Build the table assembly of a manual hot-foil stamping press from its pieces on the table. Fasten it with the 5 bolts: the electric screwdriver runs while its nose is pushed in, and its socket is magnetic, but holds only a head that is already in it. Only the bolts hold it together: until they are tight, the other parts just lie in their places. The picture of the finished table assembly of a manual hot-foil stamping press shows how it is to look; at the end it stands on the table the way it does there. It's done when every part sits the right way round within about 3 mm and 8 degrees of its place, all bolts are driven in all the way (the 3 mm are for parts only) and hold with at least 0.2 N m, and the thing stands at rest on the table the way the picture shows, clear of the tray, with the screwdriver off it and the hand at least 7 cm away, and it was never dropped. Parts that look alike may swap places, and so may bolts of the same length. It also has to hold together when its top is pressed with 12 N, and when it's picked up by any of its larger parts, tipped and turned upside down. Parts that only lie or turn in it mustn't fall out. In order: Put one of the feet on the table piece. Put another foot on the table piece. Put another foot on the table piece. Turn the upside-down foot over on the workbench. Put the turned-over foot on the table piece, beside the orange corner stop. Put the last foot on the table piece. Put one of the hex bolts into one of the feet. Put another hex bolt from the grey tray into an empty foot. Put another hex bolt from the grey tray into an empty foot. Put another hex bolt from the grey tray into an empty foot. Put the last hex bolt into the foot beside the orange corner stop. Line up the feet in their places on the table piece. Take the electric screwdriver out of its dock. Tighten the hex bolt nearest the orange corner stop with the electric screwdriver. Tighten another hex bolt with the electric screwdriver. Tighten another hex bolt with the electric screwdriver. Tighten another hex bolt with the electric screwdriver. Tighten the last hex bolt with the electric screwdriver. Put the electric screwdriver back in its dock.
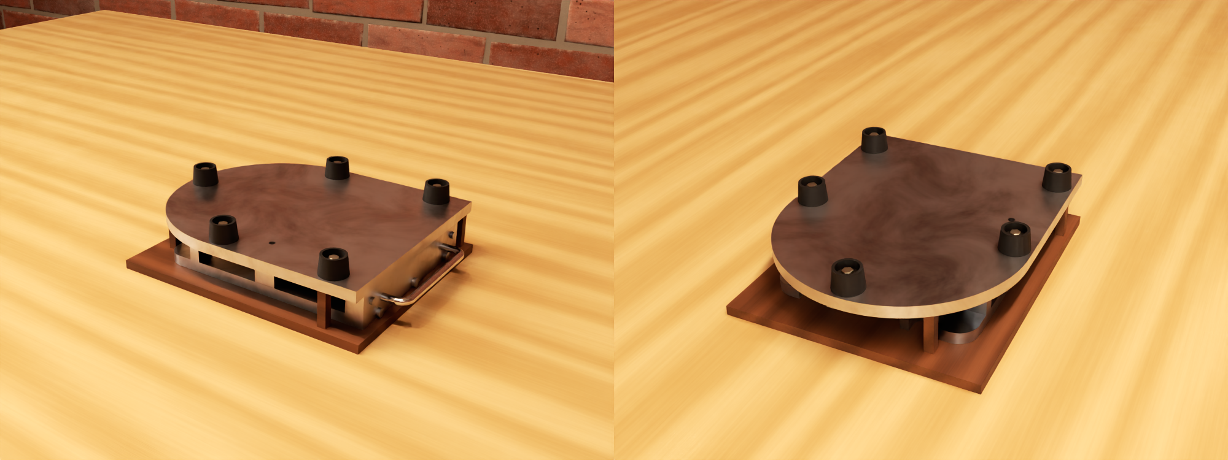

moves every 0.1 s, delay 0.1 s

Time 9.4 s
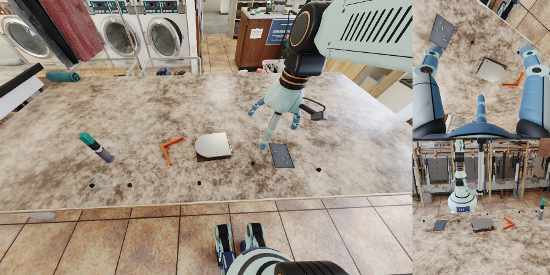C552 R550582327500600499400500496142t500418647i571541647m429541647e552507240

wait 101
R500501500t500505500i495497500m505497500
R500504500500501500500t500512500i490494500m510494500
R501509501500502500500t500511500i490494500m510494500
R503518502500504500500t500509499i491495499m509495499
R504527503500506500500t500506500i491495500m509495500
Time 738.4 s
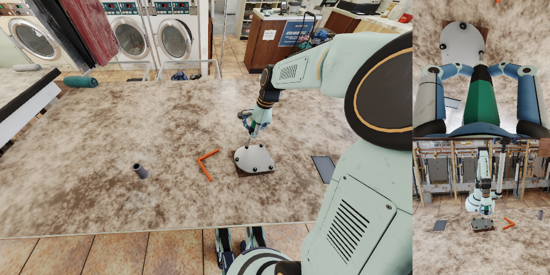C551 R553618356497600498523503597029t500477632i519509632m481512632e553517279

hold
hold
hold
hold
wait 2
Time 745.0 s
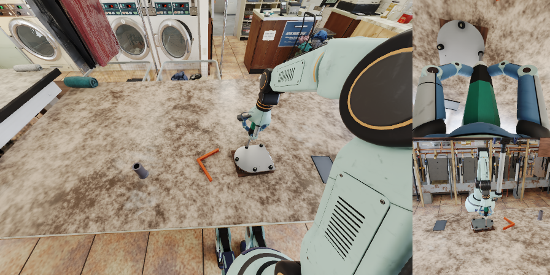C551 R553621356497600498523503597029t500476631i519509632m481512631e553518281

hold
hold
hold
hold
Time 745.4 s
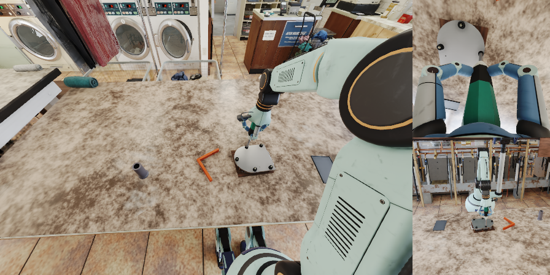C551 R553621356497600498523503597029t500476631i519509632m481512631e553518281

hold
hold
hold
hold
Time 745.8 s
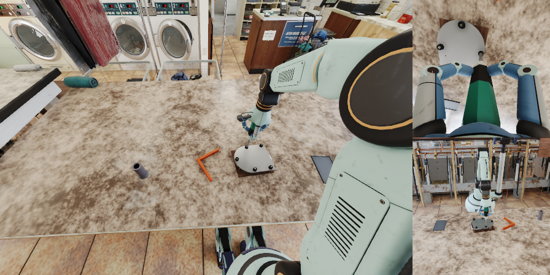C551 R553621356497600498523503597029t500476631i519508632m481512631e553518281

hold
hold
hold
R500512500
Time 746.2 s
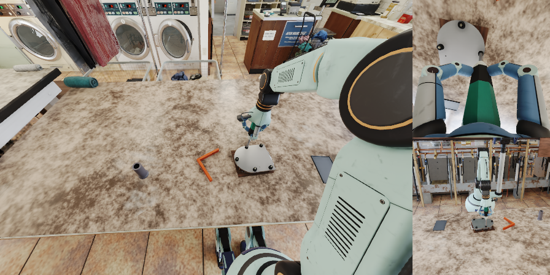C551 R553621356497600498523503597029t500476631i519508632m481511631e553518281

R500505500
R499497500
R499489500
R500484500
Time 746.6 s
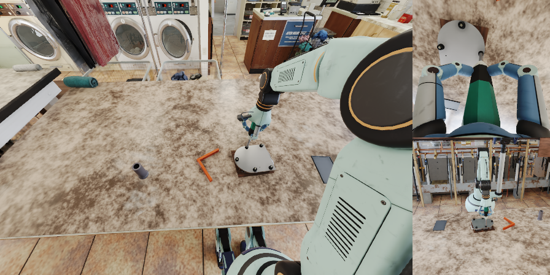C551 R553620356497600497523503597029t500477632i519509632m481511631e553517279

R500488500t500519487i474487478
R500495500
hold
hold
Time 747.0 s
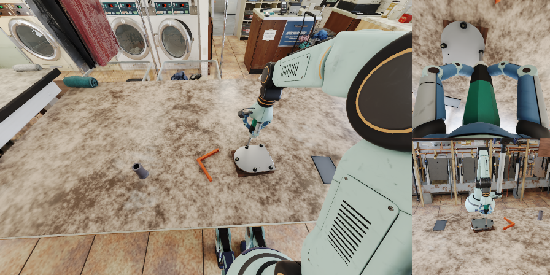C551 R553616356497600498523503597029t500477632i519509632m481512632e553517278

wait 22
Rm524487480
hold
hold
hold
hold
hold
hold
hold
hold
hold
hold
hold
hold
hold
hold
hold
hold
hold
hold
hold
hold
R502497500
R505495500500501500500
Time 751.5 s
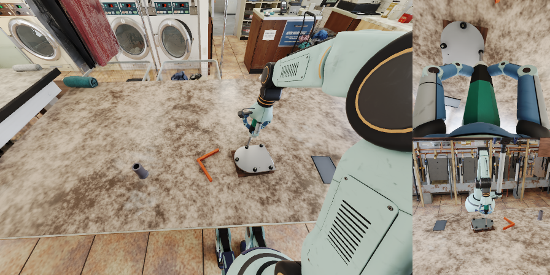C551 R553616356497600497523503597029t500477632i519509632m481512632e553517278

R510492501500503500500
R517488502500505500500
R524484502500506500500
R530480503500508500500
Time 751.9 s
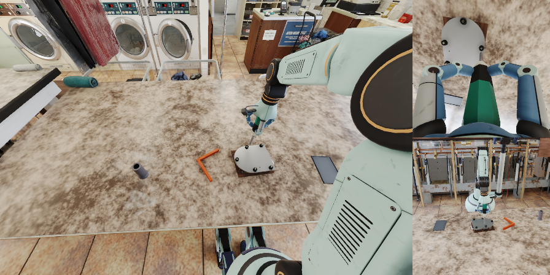C551 R559612357497600498528503596029t500477632i519509632m481512632e555516277

R531481503500508499500
R528486503500506499500
R522493503500504500500i474486477
R515499502
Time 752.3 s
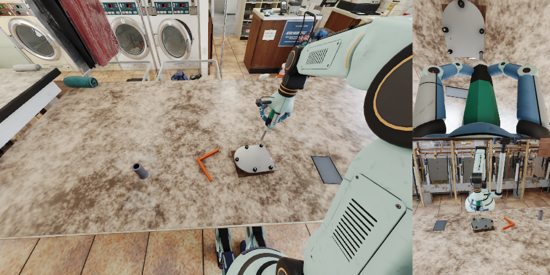C551 R571606358497600498538503593029t500477632i519509632m481512632e558517277

R510501501
R505501500
R502500500
hold
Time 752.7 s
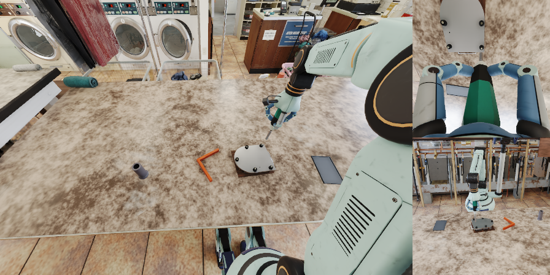C551 R575607358496600498538503592029t500477632i519509632m481512632e559517278

hold
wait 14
R499501500
R498505500500500499500
R496510499
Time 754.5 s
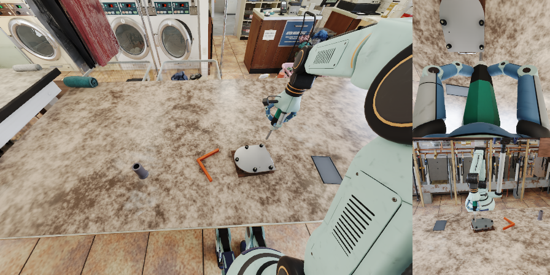C551 R575607358497600498538503592029t500477632i519509632m481512632e558517279

R493514499500500498500
R493514499
R495512500500500499500
R497507500
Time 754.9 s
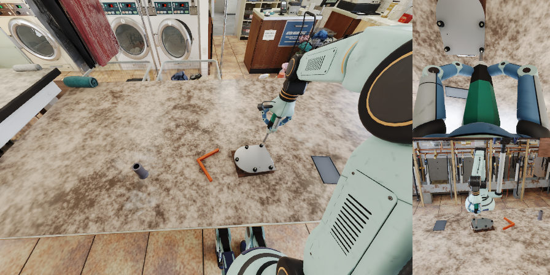C551 R572613358499600498538502592029t500477632i519509632m481512632e558518280

R498504499
R499501499
hold
hold
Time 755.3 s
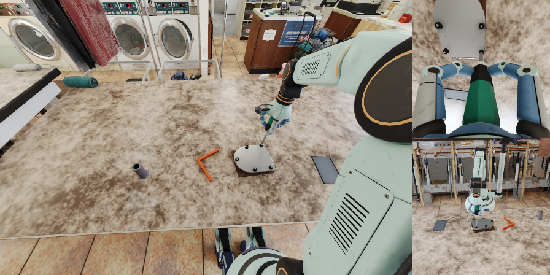C551 R572615358499600498538502592029t500477632i519509632m481512632e557518280

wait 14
R500499500500500501500
R500499500500500502500
hold
hold
Rm524488481
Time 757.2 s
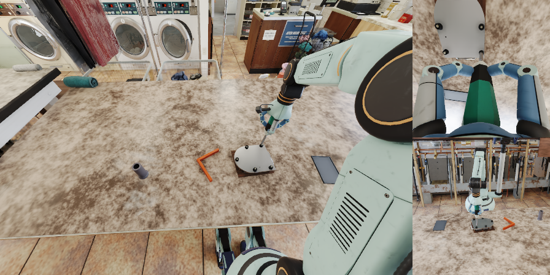C551 R572615358498600498538503592029t500477632i519509632m481512632e558518280

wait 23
R502500501
R503501501499500500500
R504502501
R503503501
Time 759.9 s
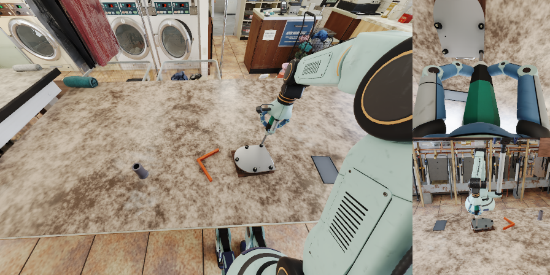C551 R573616358498600497538504592029t500477632i519509632m481512632e558519281

R502502500500500501500
R501501500
R500501500
R500501500
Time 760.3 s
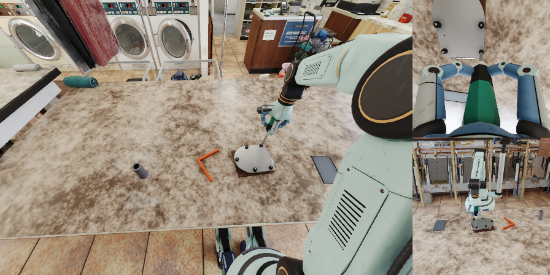C551 R573617359497600497538504592029t500477632i519509632m481512632e559519282

R500501500
R500501499
hold
R499500499
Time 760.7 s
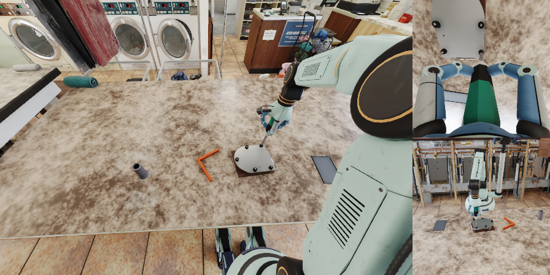C551 R573618358497600497538504592029t500477632i519509632m481512631e559519282

R499500499
R499500499
R499500499
hold
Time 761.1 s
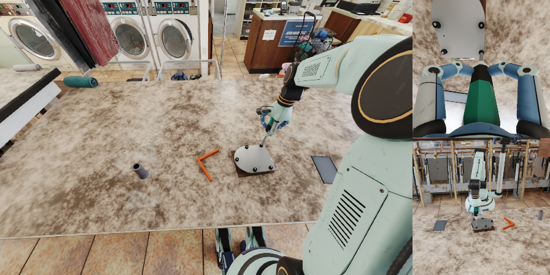C551 R573618358497600497538504592029t500477632i519509632m481512631e558519282

hold
hold
hold
hold
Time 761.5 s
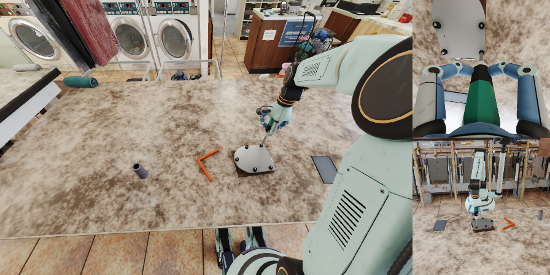C551 R573618358497600497538504592029t500477632i519509632m481512631e558519282

hold
hold
hold
hold
hold
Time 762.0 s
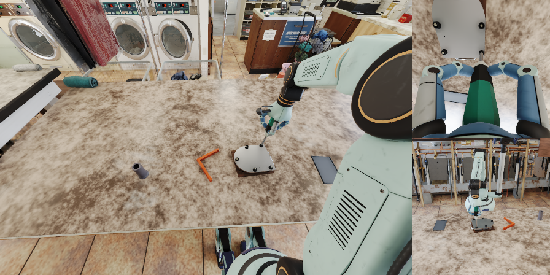C551 R573618358497600497538504592029t500477632i519509632m481512631e558519282

hold
hold
hold
hold
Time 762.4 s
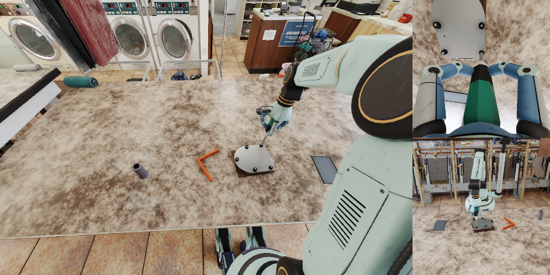C551 R573618358497600497538504592029t500477632i519509632m481512631e558519282

R500501500
R500502500
R500503500
R499503500
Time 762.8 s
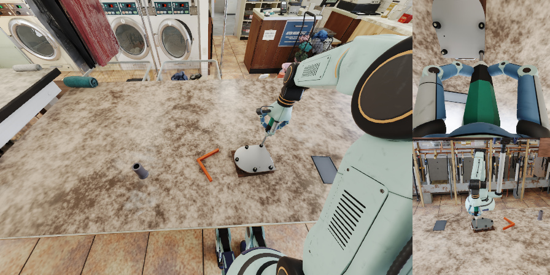C551 R573618358497600497538504592029t500477632i519509632m481512631e559519282

R499504500
hold
R500503500
hold
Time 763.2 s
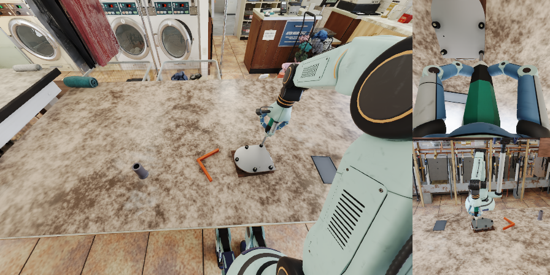C551 R573619358497600498538503592029t500477632i519509632m481512631e558519282

hold
hold
R500502500
hold
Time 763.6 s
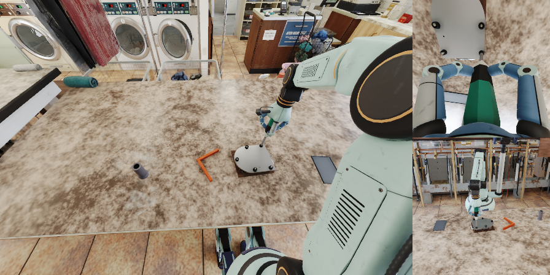C551 R573619358497600497538504592029t500477632i519509632m481512631e559520282

hold
hold
hold
hold
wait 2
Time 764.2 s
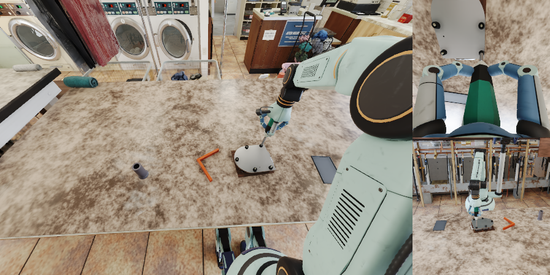C551 R573619358497600497538504592029t500477632i519509632m481512631e559520282

hold
R500503500
R499504500
hold
hold
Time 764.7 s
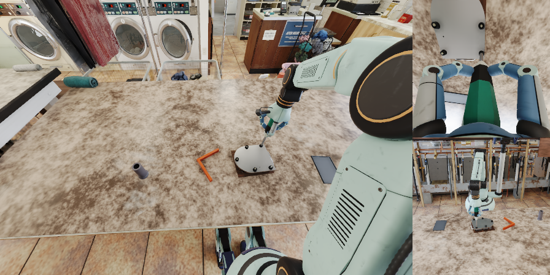C551 R573619358497600497538504592029t500477632i519509632m481512631e559520283

R500503500500500500500
hold
hold
hold
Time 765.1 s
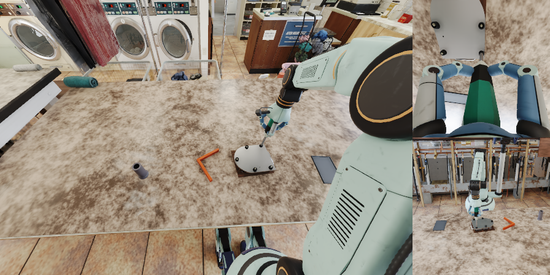C551 R573619358497600498538503592029t500477632i519509632m481512631e559520282

hold
hold
hold
hold
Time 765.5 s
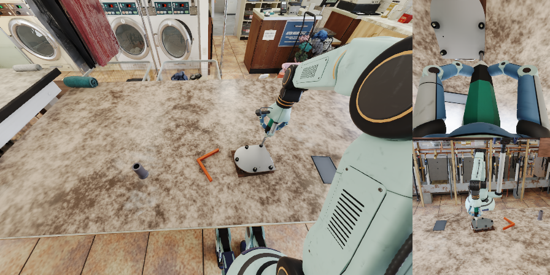C551 R573619358497600497538503592029t500477632i519509632m481512631e559520282

hold
hold
hold
R500504500
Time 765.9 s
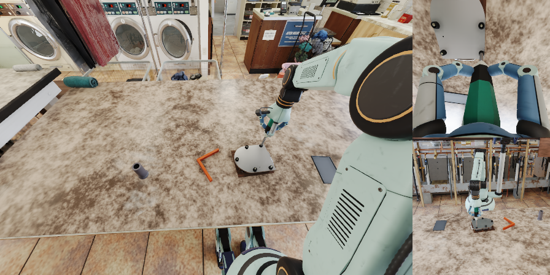C551 R573620358497600497538503592029t500477632i519509632m481512631e559520283

R500507501
R500509501
R500510500
R500513500i474487478m523486481
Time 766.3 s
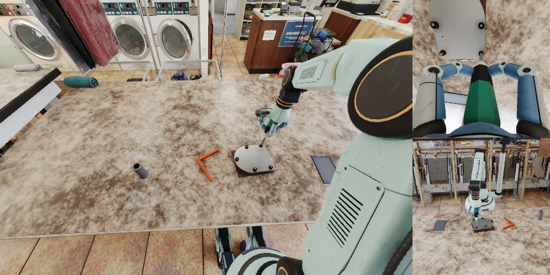C551 R573620359497600498538503592029t500477632i520509632m481512631e559520283

R499515500
R499516500
Ri474487479
hold
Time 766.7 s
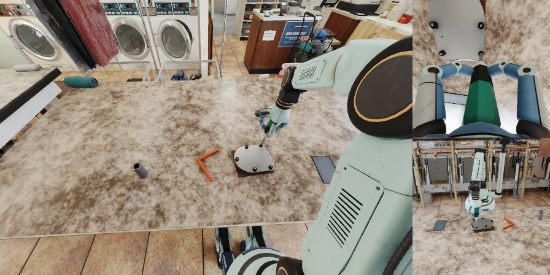C551 R573621359497600498538503592029t500477631i519509632m481512631e559520284

hold
hold
hold
hold
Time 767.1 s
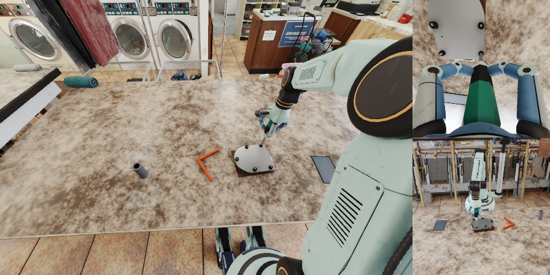C551 R573621359497600498538503592029t500477631i519509632m481512631e559520284

hold
hold
hold
hold
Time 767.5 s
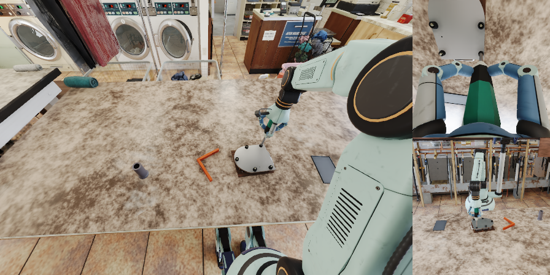C551 R573621359497600498538503592029t500477631i519509632m481512631e559520284

hold
hold
Rt500519488
hold
